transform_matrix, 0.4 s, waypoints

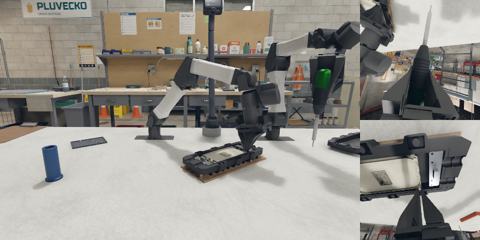R 335 82 53, 20 17 -97, -66 76 0, 6. L 405 274 253, 60 -56 -57, 69 73 0, 35. Camera 1019 -143 312, -97 -3 -22, -3 100 0
right matrix: -0.730 -0.655 0.196 0.335 -0.633 0.755 0.168 0.082 -0.258 -0.002 -0.966 0.053; gripper: 0.006
left matrix: -0.413 0.685 0.600 0.405 0.388 0.728 -0.565 0.274 -0.824 -0.001 -0.567 0.253; gripper: 0.035

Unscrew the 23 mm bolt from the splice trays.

right matrix: -0.192 -0.980 0.055 0.334 -0.946 0.199 0.255 0.082 -0.260 -0.003 -0.965 0.053; gripper: 0.000
left matrix: -0.414 0.686 0.598 0.405 0.388 0.727 -0.566 0.274 -0.823 -0.002 -0.568 0.253; gripper: 0.025
